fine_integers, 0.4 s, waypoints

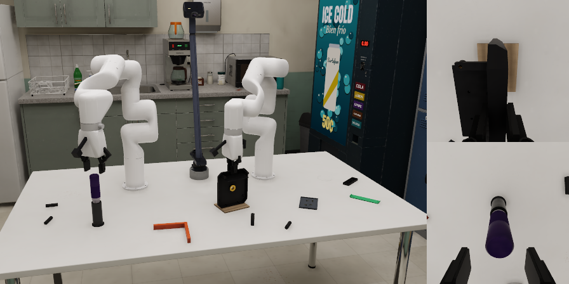R 430 -490 244, 0 0 -100, -55 -83 0, 60. L 382 72 181, 0 0 -100, -96 -28 0, 18. Camera 1999 -380 785, -94 21 -28, 22 98 0
42954,-48986,24406,30063,-9057,-8,5999,38186,7249,18094,25111,-18861,-15,1786

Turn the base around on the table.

42953,-48996,24411,30064,-9057,-8,5999,38186,7192,19042,24915,-19104,-25,887
